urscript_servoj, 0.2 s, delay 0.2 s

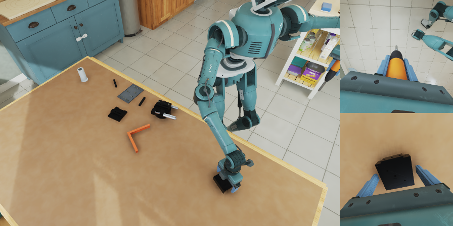R joints 66 42 -80 46 -97 74 -91, 563 -415 28, 0 3 -100, 100 8 0, 102. L joints 88 71 -70 125 -80 105 -15, 350 291 294, 0 0 -100, -94 -35 0, 35. Torso joints 402. Base. Camera 841 -818 1019, -59 24 -77, 38 92 0
servoj([1.1589, 0.7308, -1.3916, 0.8048, -1.6920, 1.2870, -1.5923]) # right
rq_move(19) # right
servoj([1.5368, 1.2378, -1.2180, 2.1806, -1.3931, 1.8412, -0.2546]) # left
rq_move(173) # left
set_torso([0.402])
set_base([0.000, 0.000, 0.0000])

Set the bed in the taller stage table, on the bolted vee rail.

servoj([1.1586, 0.7304, -1.3915, 0.8040, -1.6920, 1.2868, -1.5928]) # right
rq_move(122) # right
servoj([1.5389, 1.2370, -1.2164, 2.1803, -1.3906, 1.8437, -0.2535]) # left
rq_move(195) # left
